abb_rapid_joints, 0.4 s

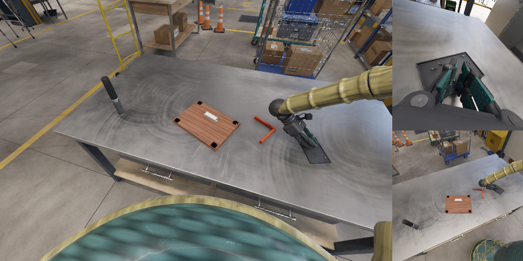R joints 112 30 28 97 97 99 -11, 662 -439 37, -40 -76 -50, -89 46 1, 12. Torso joints 579. Camera 126 14 663, 63 12 -77, 19 -98 0
MoveAbsJ [112.3,30.2,28.1,97.0,96.8,99.2,-11.1], vmax, fine, tool0;
g_MoveTo 11.6;
Set_torso [579.4];

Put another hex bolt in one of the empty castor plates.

MoveAbsJ [112.0,30.1,28.2,96.8,96.7,99.0,-11.0], vmax, fine, tool0;
